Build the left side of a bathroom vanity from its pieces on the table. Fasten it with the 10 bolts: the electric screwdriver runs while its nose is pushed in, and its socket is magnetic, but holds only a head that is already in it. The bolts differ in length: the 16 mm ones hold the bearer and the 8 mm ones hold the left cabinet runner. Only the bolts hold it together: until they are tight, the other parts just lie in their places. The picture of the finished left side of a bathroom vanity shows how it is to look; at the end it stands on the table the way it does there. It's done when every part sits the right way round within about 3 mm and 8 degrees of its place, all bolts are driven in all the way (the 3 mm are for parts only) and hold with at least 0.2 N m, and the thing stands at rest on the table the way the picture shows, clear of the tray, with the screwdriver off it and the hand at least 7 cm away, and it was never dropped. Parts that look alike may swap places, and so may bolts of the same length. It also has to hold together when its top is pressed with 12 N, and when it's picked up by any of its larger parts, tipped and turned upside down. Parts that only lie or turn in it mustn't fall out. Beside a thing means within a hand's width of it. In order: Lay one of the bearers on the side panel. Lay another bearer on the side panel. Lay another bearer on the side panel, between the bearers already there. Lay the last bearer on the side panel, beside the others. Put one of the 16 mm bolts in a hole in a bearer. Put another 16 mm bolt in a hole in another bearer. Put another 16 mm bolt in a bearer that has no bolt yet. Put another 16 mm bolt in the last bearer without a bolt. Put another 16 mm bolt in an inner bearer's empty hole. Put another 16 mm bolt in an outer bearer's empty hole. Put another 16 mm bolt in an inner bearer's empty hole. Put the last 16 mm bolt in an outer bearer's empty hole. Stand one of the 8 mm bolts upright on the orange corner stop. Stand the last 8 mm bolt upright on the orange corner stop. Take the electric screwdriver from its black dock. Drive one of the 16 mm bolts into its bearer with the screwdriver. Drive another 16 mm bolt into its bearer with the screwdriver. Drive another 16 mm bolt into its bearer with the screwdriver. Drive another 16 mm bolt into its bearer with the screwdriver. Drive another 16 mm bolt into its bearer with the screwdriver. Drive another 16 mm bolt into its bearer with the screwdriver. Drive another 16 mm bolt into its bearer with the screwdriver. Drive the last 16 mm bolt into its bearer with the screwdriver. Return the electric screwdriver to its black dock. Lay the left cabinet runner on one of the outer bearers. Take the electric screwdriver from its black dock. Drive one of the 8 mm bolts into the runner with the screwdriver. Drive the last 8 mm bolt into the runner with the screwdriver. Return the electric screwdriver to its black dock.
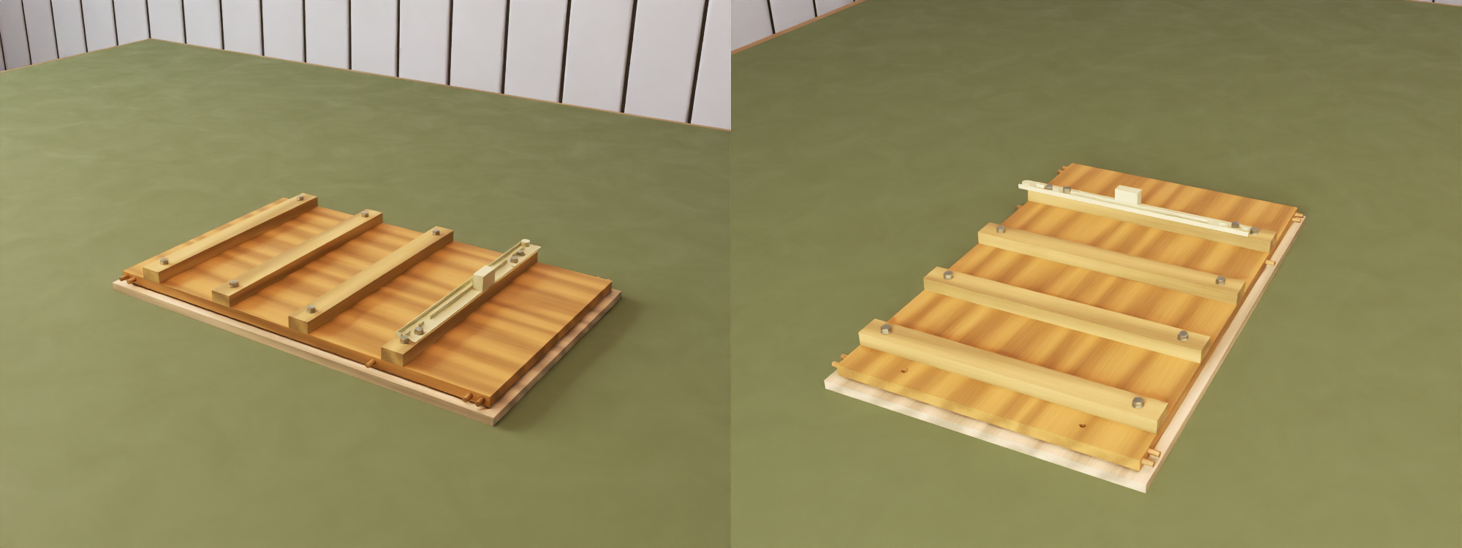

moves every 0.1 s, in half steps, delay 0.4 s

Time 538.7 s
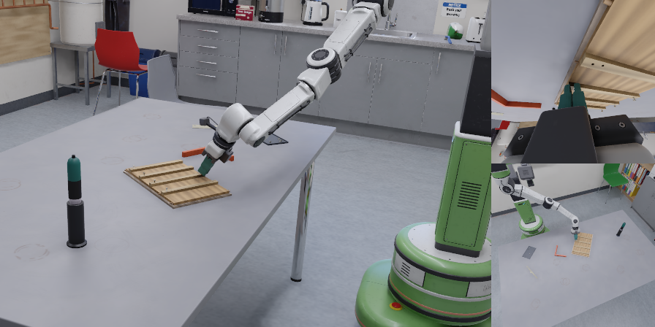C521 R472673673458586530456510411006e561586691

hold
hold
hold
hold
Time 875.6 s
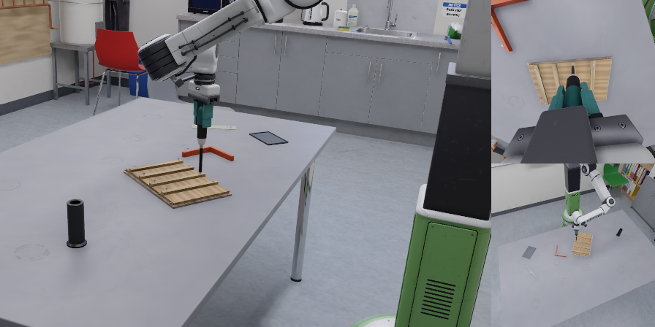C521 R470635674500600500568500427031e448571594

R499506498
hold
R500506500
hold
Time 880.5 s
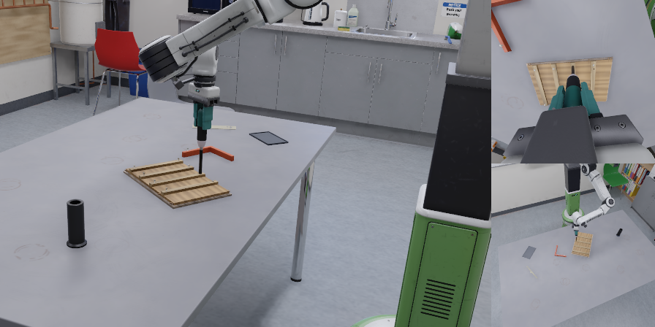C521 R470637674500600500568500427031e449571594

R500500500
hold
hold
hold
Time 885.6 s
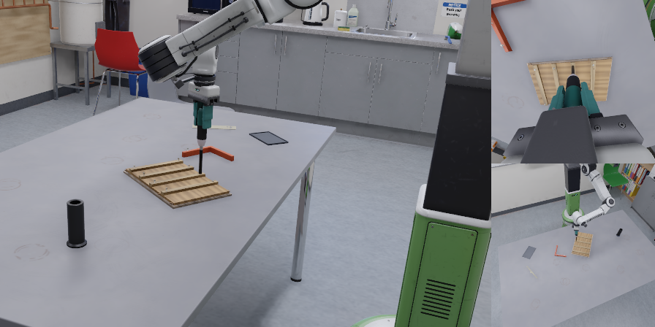C521 R470636674501600500568500427031e449571594

R487500519486500491500
R486500520485500489500
R486502520485500489500
R486504523486500491500
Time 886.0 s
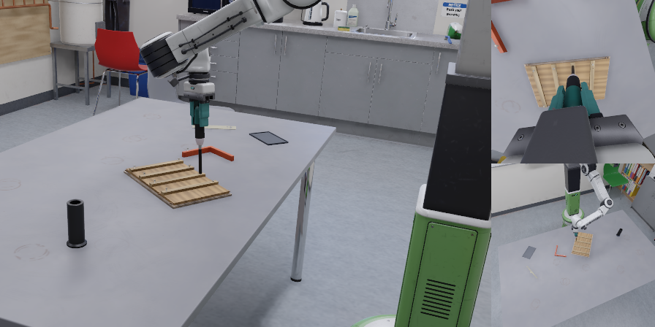C521 R467636678508599489568487427031e449570603

R484504522486500491500
R486504520486500491500
R487506519486500491500
R489506515489500491500
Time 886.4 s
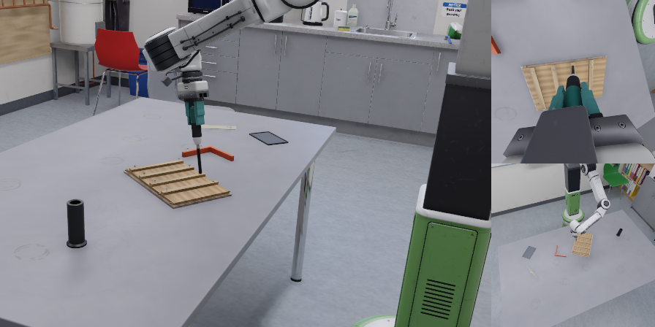C521 R464637682516596478566473430031e450568614

R494504508
R500500503499500498500
R500492503
R498482504501500502500
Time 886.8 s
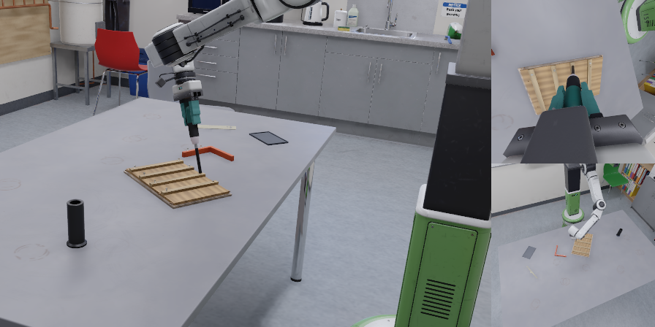C521 R461639686523592468563461433031e453566625

R497464505507498505500
R497454505512500508500e476480473
R497450505523500517500
R501458504531500523500
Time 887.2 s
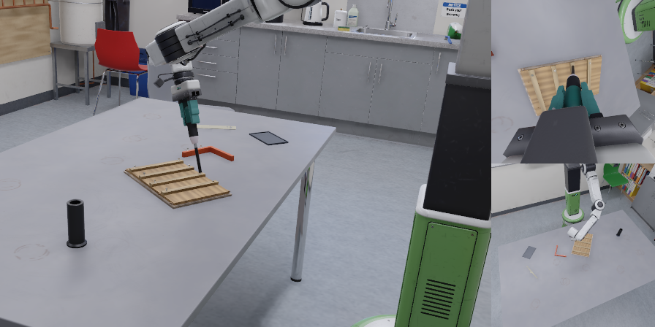C521 R461637687523592468563461433031e453565626

R504474502534500524500
R503490500531500521500
R504508499520498514500
R504518499509500508500
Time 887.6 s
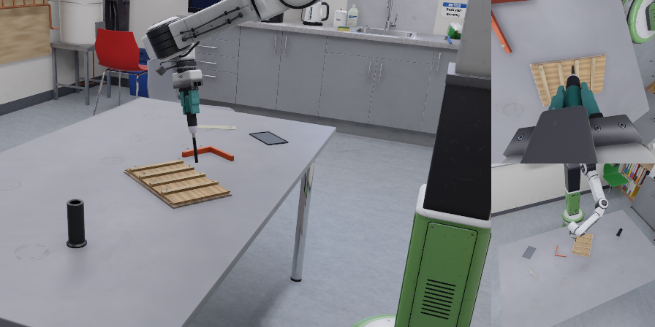C521 R460628688512598483567480428031e448562616

R502516499
R499506498
hold
R500500500
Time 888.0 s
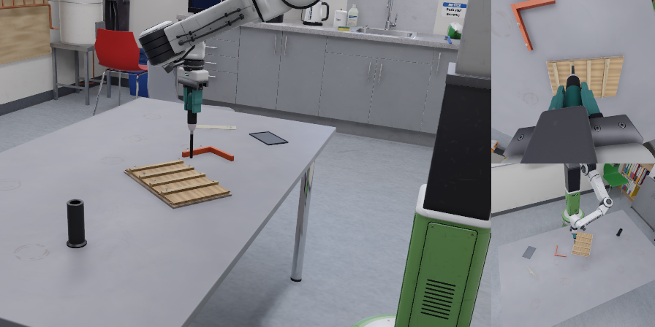C521 R461629688501600499568499427031e447565607

hold
R500498500
R500496500501500502500
hold
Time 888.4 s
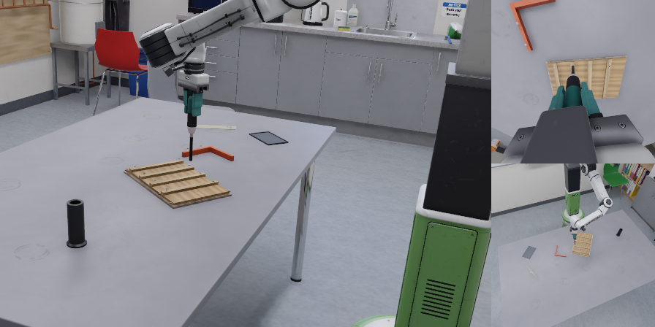C521 R461630688500600500568499427031e447565607

R500498500
hold
hold
hold
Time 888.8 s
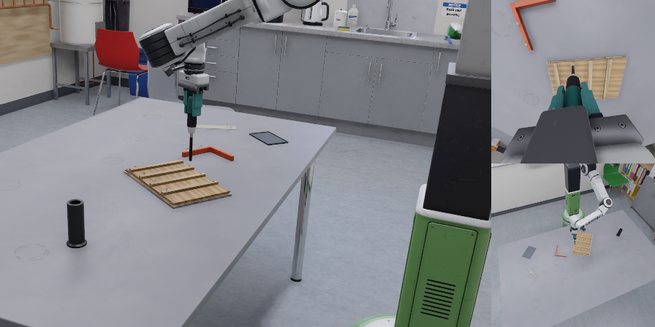C521 R461630688500600500568500427031e447565607

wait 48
R500500500
R497504497
R498508494
R497508497
R500506500
R500504500
hold
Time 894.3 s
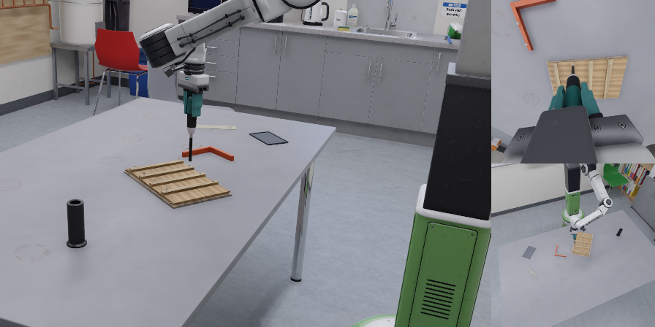C521 R460631688500600500568500427031e447566606

R500500500
R500500500
R500500500
R500500500
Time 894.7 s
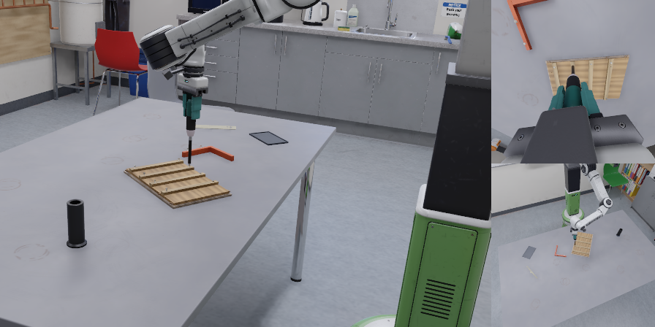C521 R460633687500600500568500427031e447567606

R502500499
R502500499
R502502499
hold
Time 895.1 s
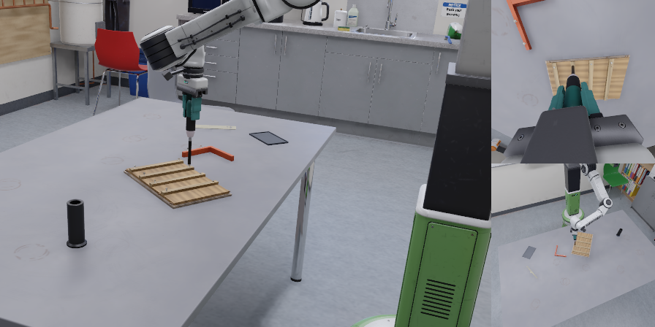C521 R460634687500600500568500427031e448567606

R500502500
hold
hold
hold
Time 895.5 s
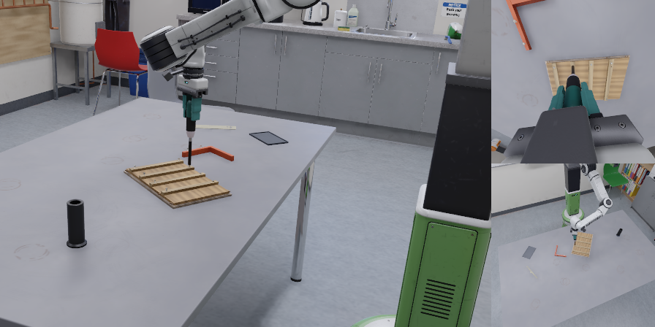C521 R460634687500600500568500427031e448567606

hold
hold
hold
hold
hold
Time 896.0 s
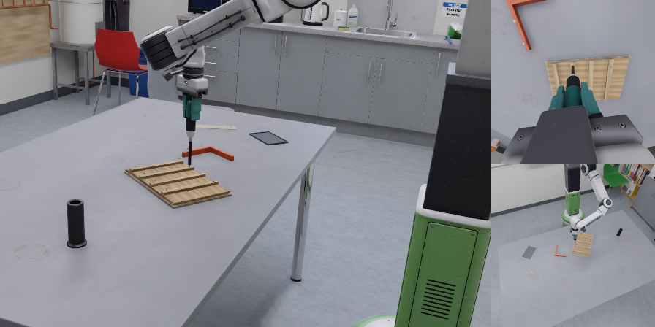C521 R460634687500600500568500427031e448567606

hold
hold
hold
hold
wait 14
